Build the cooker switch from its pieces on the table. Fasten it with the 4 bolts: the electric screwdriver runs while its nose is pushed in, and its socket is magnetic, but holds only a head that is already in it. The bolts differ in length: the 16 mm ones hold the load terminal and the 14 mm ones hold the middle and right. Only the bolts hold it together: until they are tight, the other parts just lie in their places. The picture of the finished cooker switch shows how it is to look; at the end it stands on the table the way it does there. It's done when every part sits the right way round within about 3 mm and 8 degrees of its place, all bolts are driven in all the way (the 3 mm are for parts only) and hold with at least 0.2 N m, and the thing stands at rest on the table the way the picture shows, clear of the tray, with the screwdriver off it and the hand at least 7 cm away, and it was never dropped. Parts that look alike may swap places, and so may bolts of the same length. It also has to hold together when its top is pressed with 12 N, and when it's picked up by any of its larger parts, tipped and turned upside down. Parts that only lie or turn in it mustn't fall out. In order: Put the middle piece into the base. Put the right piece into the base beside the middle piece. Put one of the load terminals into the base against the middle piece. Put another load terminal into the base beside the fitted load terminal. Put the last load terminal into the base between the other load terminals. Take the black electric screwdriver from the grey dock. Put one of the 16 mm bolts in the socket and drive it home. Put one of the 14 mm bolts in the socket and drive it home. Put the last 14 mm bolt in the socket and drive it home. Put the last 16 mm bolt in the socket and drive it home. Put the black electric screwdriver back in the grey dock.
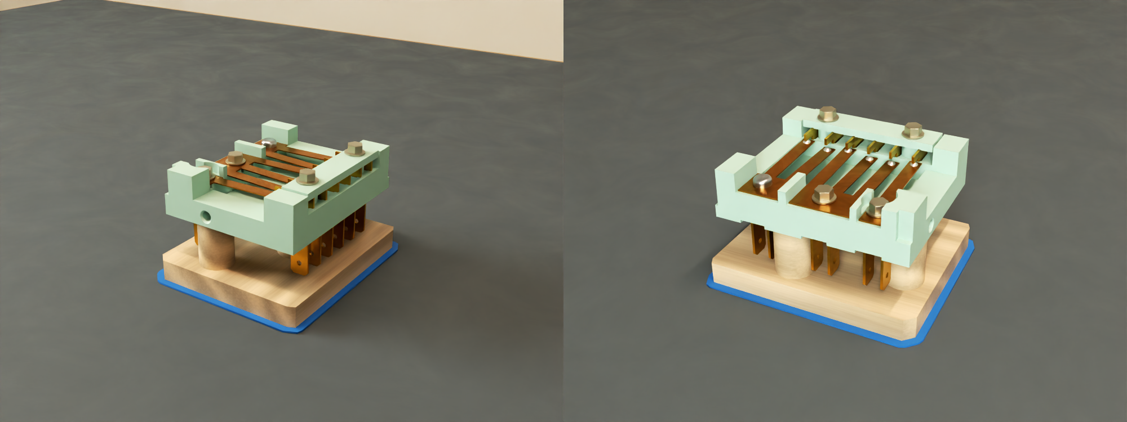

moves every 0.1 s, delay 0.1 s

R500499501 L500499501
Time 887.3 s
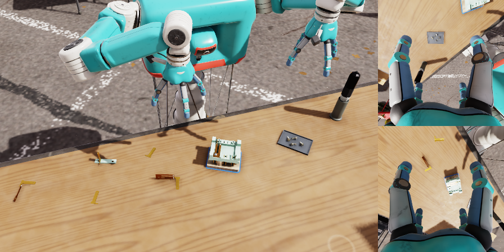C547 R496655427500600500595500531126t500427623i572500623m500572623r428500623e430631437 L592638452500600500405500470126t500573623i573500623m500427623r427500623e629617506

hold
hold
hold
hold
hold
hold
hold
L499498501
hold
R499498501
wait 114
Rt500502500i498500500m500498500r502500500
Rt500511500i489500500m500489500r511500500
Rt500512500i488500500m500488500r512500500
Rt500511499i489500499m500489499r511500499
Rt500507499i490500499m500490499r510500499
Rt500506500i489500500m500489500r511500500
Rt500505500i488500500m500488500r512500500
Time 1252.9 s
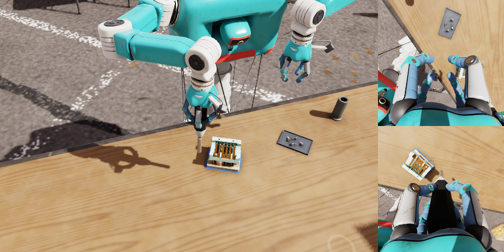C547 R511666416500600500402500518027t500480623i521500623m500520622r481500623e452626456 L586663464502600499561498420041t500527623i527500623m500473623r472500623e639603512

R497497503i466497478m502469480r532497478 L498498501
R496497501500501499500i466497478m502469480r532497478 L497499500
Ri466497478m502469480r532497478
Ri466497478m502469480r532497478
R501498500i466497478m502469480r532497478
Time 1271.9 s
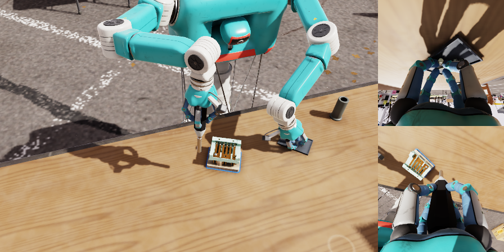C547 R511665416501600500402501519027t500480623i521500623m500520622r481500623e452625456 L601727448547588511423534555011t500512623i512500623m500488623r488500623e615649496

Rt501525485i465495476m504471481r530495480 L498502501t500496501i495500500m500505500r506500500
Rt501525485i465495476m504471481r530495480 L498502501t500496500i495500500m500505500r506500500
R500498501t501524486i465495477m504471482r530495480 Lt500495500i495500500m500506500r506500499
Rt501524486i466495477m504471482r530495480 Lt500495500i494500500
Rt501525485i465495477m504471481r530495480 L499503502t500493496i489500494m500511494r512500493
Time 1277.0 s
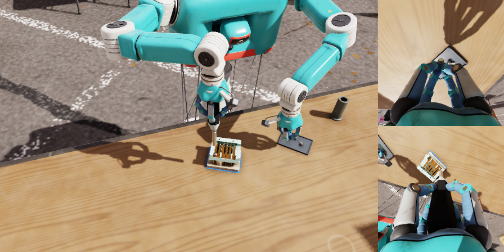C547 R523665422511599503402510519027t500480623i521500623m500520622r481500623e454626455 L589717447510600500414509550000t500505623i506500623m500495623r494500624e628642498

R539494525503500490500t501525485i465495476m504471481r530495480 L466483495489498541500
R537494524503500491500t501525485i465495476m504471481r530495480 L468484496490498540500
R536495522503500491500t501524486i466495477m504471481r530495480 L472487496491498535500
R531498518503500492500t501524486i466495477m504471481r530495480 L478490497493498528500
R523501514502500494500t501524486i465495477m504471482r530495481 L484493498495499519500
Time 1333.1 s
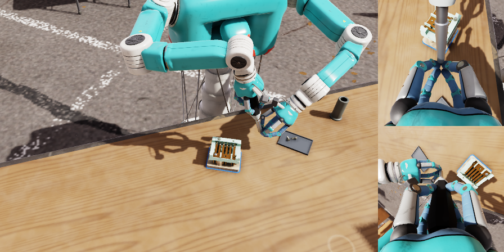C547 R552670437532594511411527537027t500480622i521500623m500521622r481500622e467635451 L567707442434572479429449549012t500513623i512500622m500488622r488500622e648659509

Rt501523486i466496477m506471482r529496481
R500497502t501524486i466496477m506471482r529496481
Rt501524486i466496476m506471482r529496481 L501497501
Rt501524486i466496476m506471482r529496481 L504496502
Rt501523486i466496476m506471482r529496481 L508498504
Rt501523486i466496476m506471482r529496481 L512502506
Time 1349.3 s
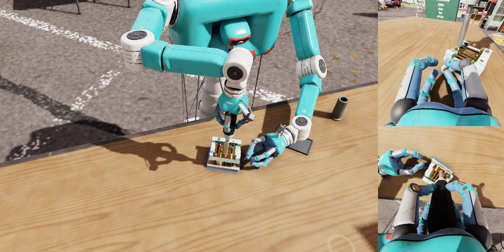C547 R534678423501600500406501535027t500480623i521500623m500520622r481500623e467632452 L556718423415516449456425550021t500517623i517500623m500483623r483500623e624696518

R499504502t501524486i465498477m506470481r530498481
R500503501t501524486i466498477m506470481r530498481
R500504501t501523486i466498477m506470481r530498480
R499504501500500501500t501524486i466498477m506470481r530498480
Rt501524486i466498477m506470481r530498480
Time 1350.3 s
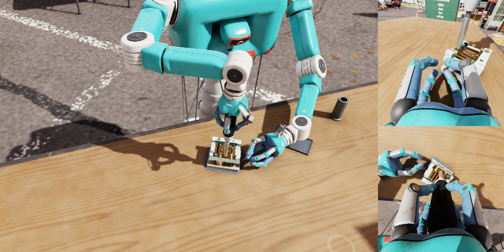C547 R534680423501600499406501535027t500480623i521500623m500520622r481500622e467633452 L556718423415516449456425550021t500517623i517500623m500483623r483500623e623696518

R499503501t501523487i466498477m506470481r530498481
Rt501523487i466498477m506470481r530498480 L501498501501500500500t500499500i499500500m500501500r501500500
Rt501523487i466498477m506470481r530498480 L503497502506499501500
R499503501t501523487i466498477m506470481r530498481 L507496504512498502500
Rt501523487i466498477m506470481r530498481 L512496508519498504500
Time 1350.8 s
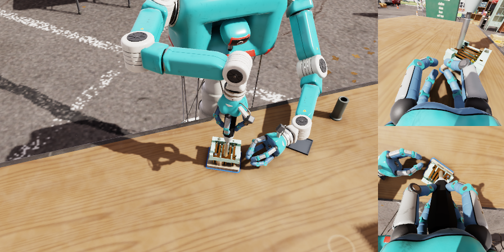C547 R534680423500600500406501535027t500480623i521500623m500520622r481500622e467633451 L556718423416517449457423546020t500517623i516500623m500483624r483500623e625695518

R499503500t501523487i466498478m506470481r530498481 L517496512527496506500
Rt501523487i466498478m506470481r530498481 L520496515534494507500
Rt501523487i466498477m506470481r530498481 L522495516538492507500
R499503501t501523487i466498477m506470481r530498481 L523494516539490507500
Rt501523487i466498477m506470481r530498481 L523494516539488506500
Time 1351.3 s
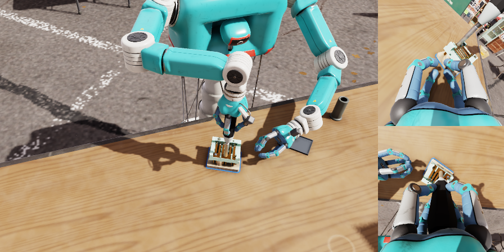C547 R534681423500600500406501535027t500480623i521500623m500520622r481500622e467633451 L566717430417534455464407496019t500516623i516500623m500484623r484500623e642685518

R499503501t501523487i466498477m506470481r530498480 L523494515539486505500e525456495
Rt501523487i466498478m506470481r530498481 L524494515538484504500
R499504501t501523487i466498478m506470481r530498481 L524495515537483503500
Rt501523487i466498477m506470481r530498481 L524496515537481503500
R499503500t501523487i466498477m506470481r530498480 L524495515536479502500
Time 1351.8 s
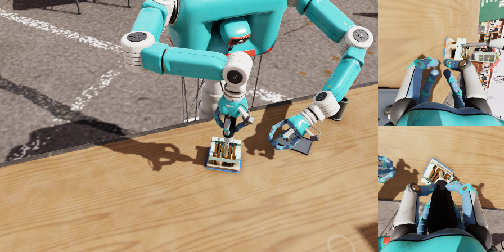C547 R534681423500600499406501535027t500480623i521500623m500520622r481500622e467633452 L579716439424556465484433428019t500516623i516500623m500484623r484500623e655663516

R499503500t501523487i466498478m506470481r530498481 L523494515535479501500
Rt501523487i466498477m506469481r530498480 L523494515534477499500
R499504501t501523487i466498477m506469481r530498481 L523495515533476498500
Rt501523487i466498477m505469481r530498481 L524495516532474498500
Rt501523487i466498478m505469481r530498481 L523495516530473497500
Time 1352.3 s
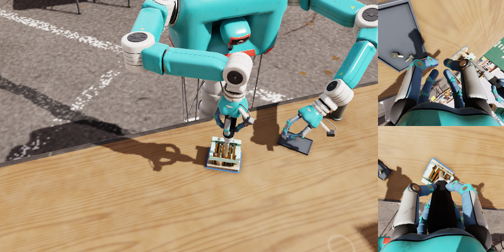C547 R534681423500600500406501535027t500480623i521500623m500520622r481500622e467634451 L593714447436574478523491403019t500516623i516500623m500484623r484500623e659642515

Rt501523487i467498478m505469481r530498480 L522496515528474495500
Rt501523487i467498478m506469481r530498480 L519498514526475495500
R499504500t501523487i466498478m506469481r530498481 L514500511520479496500
Rt501523487i466498478m506469481r530498481 L508502508514485496500
Rt501523487i466498478m506469481r530498481 L503503504508491497500
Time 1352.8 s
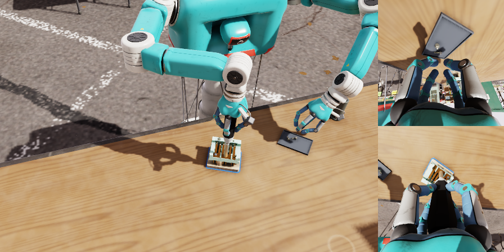C547 R534682423500600499406501535027t500480623i521500623m500520622r481500622e467634451 L604714455449586491565531430019t500516623i516500623m500484623r484500623e657628515

Rt501523487i467498478m506469481r530498481 L500503501504496499500
Rt501523487i466498478m505469481r530498481 L499501500
Rt501523487i466498478m505469481r530498481
Rt501523487i466498478m505469481r530498481
Rt501523487i467498478m505469481r530498481
Rt501523487i466498478m505469481r530498481
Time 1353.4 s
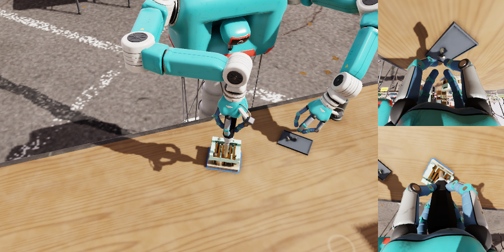C547 R534682423500600499406501535027t500480623i521500623m500520622r481500622e467634451 L605716456452587493571535439019t500516623i516500623m500484623r484500623e656627514

Rt501523487i466498478m505469481r530498481
Rt501523487i466498478m505469481r530498481
Rt501523487i467498478m505469481r530498481
Rt501523487i467498478m505469481r530498481
Rt501523487i466498478m505469481r530498481
Rt501523487i466498478m505469481r530498481
Rt501523487i466498478m505469481r530498481
Rt501523487i467498478m505469481r530498481
Rt501523487i467498478m505469481r530498481
Rt501523487i466498478m505469481r530498481
Rt501523487i466498478m505469481r530498481
Rt501523487i466498478m505469481r530498481
Rt501523487i467498478m505469481r530498481
Rt501523487i467498478m505469481r530498481
R499501500t501523487i466498478m505469481r530498481
R499499500t501523487i466498478m505469481r530498481
R499498501t501523487i466498478m505469481r530498481
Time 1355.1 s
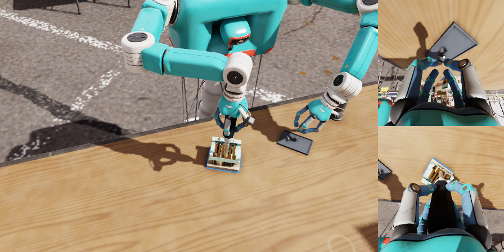C547 R534681423500600499406500535027t500480623i521500623m500520622r481500622e467634451 L605716456452587493571535439019t500516623i516500623m500484623r484500623e656627514

R499497501t501523487i466498478m505469481r530498481
R499496501t501523487i466498478m505469481r530498481
R499495501t501523486i466498477m505469480r530498480
R500492501t501523486i466498477m505469480r530498480
R500490501t501524486i466498477m505469480r530498480
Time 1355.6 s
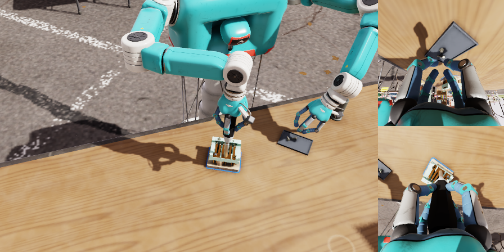C547 R534680423500600500406500535027t500480623i521500623m500520622r481500623e467633452 L605716456452587494571535439019t500516623i516500623m500484623r484500623e656627514

R500491501t501524486i466498477m505469480r530498480
Rt501523486i466498477m505469480r530498480
Rt501523486i466498477m505469480r530498480
Rt501523486i466498477m505469480r530498480
Rt501524486i466498477m505469480r530498480
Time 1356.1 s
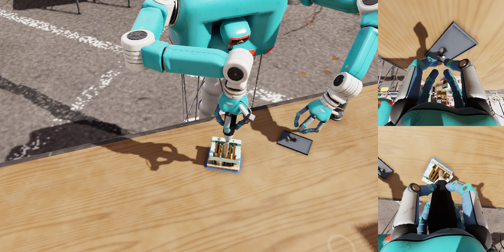C547 R534678423500600500406500535027t500480623i521500623m500520622r481500622e467632452 L605716456452587493571535439019t500516623i516500623m500484623r484500623e656627514

Rt501524486i466498477m505469480r530498480
Rt501523486i466498477m505469480r530498480
Rt501523486i466499477m505469480r530498480
Rt501523486i466499477m505469480r530498480
Rt501524486i466499477m505469480r530498480
Rt501524486i466499477m505469480r530498480
Rt501523486i466499477m505469480r530498480
Rt501523486i466499477m505469480r530499480
Rt501523486i466499477m505469480r530499480
Rt501524486i466499477m505469480r530499480
Rt501524486i466499477m505469480r530499480
Rt501523486i466499477m505469480r530499480
Rt501523486i466499477m505469480r530499480
Rt501523486i466499477m505469480r530499480
Rt501524486i466499477m505469480r530499480
Rt501524486i466499477m505469480r530499480
Rt501523486i466499477m505469480r530499480
Rt501523486i466499477m505469480r530499480
Rt501523486i466499477m505469480r530499480
Rt501524486i466499477m505469480r530499480
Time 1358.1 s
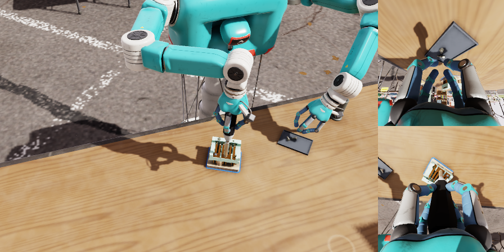C547 R534678423500600500406500535027t500480623i521500623m500520622r481500622e467632452 L605716456452587493571535439019t500516623i516500623m500484623r484500623e656627514

Rt501524486i466499477m505469480r530499480
Rt501523486i466499477m505469480r530499480
Rt501523486i466499477m505469480r530499480
Rt501523486i466499477m505469480r530499480
Rt501523486i466499477m505469480r530499480
Rt501523486i466499477m505469480r530499480
Rt501523486i466499477m505469480r530499480
Rt501523486i466499477m505469480r530499480
Rt501523486i466499477m505469480r530499480
Rt501523486i466499477m505469480r530499480
Rt501523486i466499477m505469480r530499480
Rt501523486i466499477m505469480r530499480
Rt501523486i466499477m505469480r530499480
Rt501523486i466499477m505469480r530499480
Rt501523486i466499477m505469480r530499480
Rt501523486i466499477m505469480r530499480
Rt501523486i466499477m505469480r530499480
Rt501523486i466499477m505469480r530499480
Rt501523486i466499477m505469480r530499480
Rt501523486i466499477m505469480r530499480
Rt501523486i466499477m505469480r530499480
Rt501523486i466499477m505469479r530499480
Rt501523486i466499477m505469479r530499480
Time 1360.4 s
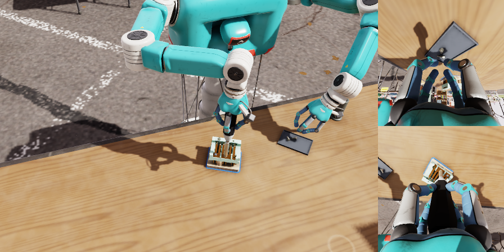C547 R534678423500600500406500535027t500480623i521500623m500520622r481500622e467632452 L605716456452587493571535439019t500516623i516500623m500484623r484500623e656627514

Rt501523486i466499477m505469479r530499480
Rt501523486i466499477m505469480r530499480
Rt501523486i466499477m505469479r530499480
Rt501523486i466499477m505469479r530499480
Rt501523486i466499477m505469479r530499480
Rt501523486i466499477m505469479r530499480
Rt501523486i466499477m505469479r530499480
Rt501523486i466499477m505469479r530499480
Rt501523486i466499477m505469479r530499480
Rt501523486i466499477m505469479r530499480
Rt501523486i466499477m505469479r530499480
Rt501523486i466499477m505469479r530499480
Rt501523486i466499477m505469479r530499480 L499500501
Rt501523486i466499477m505469479r530499480 L497505501
Rt501523486i466499477m505469479r530499480 L494511500
Rt501523486i466499477m505469479r530499480 L490517499
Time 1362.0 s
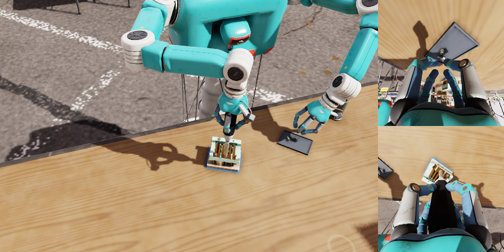C547 R534678423500600500406500535027t500480623i521500623m500520622r481500622e467632452 L604718456452587493571535439019t500516623i516500623m500484623r484500623e655628513

Rt501523486i466499477m505469479r530499480 L488519499
Rt501523486i466499477m505469479r530499480 L490515500
Rt501523486i466499477m505469479r530499480 L493510500
Rt501523486i466499477m505469479r530499480 L496504500
Rt501523486i466499477m505469479r530499480 L499501500
